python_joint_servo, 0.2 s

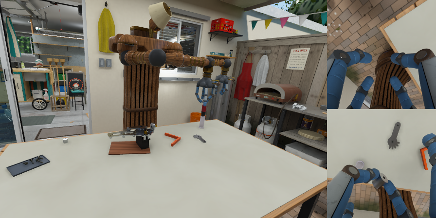R joints 3 91 -90 93 91 -89 -138, 577 192 280, 0 0 -100, -68 -74 0, 20, tips 0 -19 178, 115 0 177, 0 20 178, -116 0 177. L joints 104 94 -89 120 96 -96 -159, 386 611 295, -14 0 -99, 99 8 -14, 61, tips 0 40 179, 41 0 179, 0 -40 179, -41 0 179. Torso joints 339. Base. Camera 1408 -761 540, -79 55 -27, 55 83 7
right.servo_j([0.061, 1.593, -1.575, 1.628, 1.590, -1.559, -2.402])
right.gripper.move(0.020)
right.move_thumb(0.000, -0.019, 0.178)
right.move_index(0.115, 0.000, 0.177)
right.move_middle(0.000, 0.020, 0.178)
right.move_ring(-0.116, 0.000, 0.177)
left.servo_j([1.815, 1.636, -1.562, 2.101, 1.670, -1.676, -2.777])
left.gripper.move(0.061)
left.move_thumb(0.000, 0.040, 0.179)
left.move_index(0.041, 0.000, 0.179)
left.move_middle(0.000, -0.040, 0.179)
left.move_ring(-0.041, 0.000, 0.179)
torso.move(0.339)
base.move(0.000, 0.000, 0.000)

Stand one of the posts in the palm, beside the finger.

right.servo_j([0.057, 1.593, -1.575, 1.625, 1.590, -1.560, -2.401])
right.gripper.move(0.005)
right.move_thumb(0.000, -0.012, 0.174)
right.move_index(0.116, 0.000, 0.177)
right.move_middle(0.000, 0.010, 0.174)
left.servo_j([1.817, 1.635, -1.563, 2.099, 1.668, -1.675, -2.781])
left.move_index(0.041, 0.000, 0.178)
left.move_middle(-0.001, -0.040, 0.178)
base.move(-0.010, -0.059, -0.062)
